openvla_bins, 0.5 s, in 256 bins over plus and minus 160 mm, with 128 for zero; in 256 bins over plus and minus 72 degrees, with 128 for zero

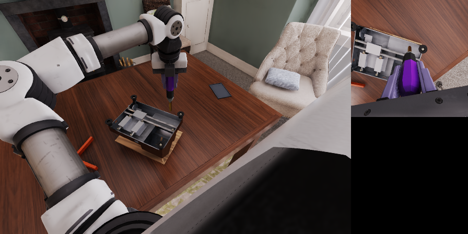R -21 -122 614, -1 56 83, 100 -5 5, 29. Base. Head -35 48. Camera 693, 0 -67 -74

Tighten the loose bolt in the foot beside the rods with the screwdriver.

162 143 114 131 128 128 39 128 128 128 128 128
